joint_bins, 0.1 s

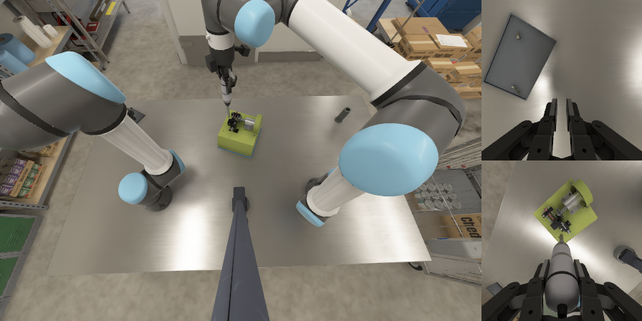R joints 40 8 74 83 90 -80, 395 37 394, 0 0 -100, -87 -50 1, 34. L joints -44 3 125 126 82 134, 483 594 107, 8 -11 -99, -4 -99 11, 13. Camera -102 -2 840, 39 -1 -92, -3 -100 0

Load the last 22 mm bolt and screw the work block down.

128 128 128 128 128 128 72 130 135 124 136 141 146 39
